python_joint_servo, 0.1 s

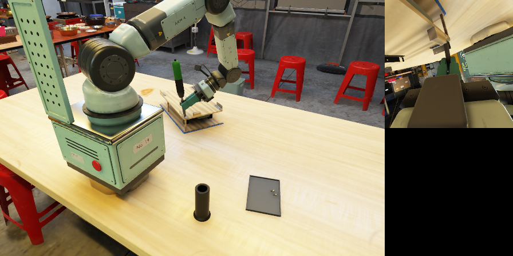R joints 22 61 10 97 17 74 26, 347 -30 121, -60 57 -56, -74 -66 12, 11. Camera -430 -567 579, 72 46 -51, 54 -84 -1
arm.servo_j([0.385, 1.056, 0.173, 1.691, 0.294, 1.290, 0.456])
arm.gripper.move(0.011)

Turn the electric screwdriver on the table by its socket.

arm.servo_j([0.386, 1.057, 0.173, 1.691, 0.295, 1.290, 0.454])
arm.gripper.move(0.000)
